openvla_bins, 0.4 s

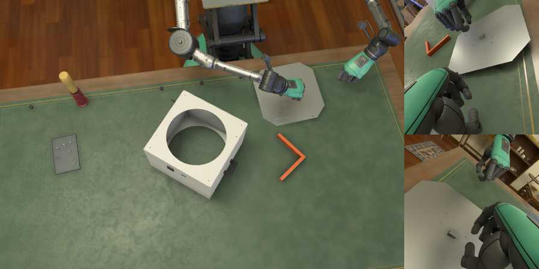R 343 -161 1390, 10 29 95, 98 -22 -4, 6, tips 18 32 107, 18 63 108, 6 43 74, -10 40 66, -22 39 59. L 563 -234 1423, -3 32 95, 79 -58 22, 7, tips 17 -31 107, 18 -63 107, 6 -44 74, -10 -40 66, -21 -39 59. Base. Camera 1296, 0 -36 -93

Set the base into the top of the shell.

129 125 133 128 128 128 16 128 128 128 128 128 128 128 128 128 128 128 128 128 128 128 128 128 128 128 128 128 19 128 128 128 128 128 128 128 128 128 128 128 128 128 128 128 128 128 128
